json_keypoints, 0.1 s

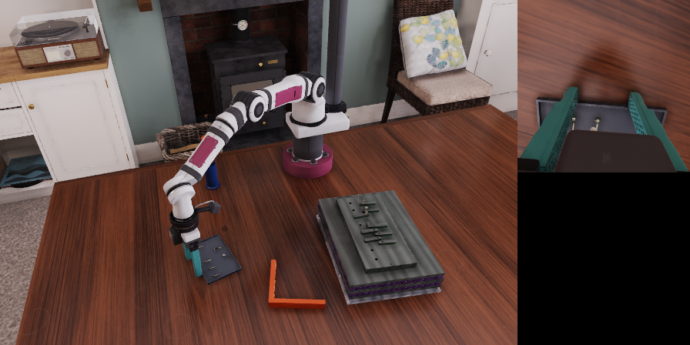R 352 -440 774, 0 -1 -100, -97 -25 0, 56. Camera 1127 -416 1604, -79 17 -59, 25 97 -5
{"arm": {"points": [351.0, -438.5, 894.5, 388.3, -430.3, 774.5, 314.7, -449.4, 774.4]}}

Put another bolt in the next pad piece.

{"arm": {"points": [348.2, -426.4, 893.5, 385.3, -417.1, 773.5, 311.7, -436.2, 773.4]}}
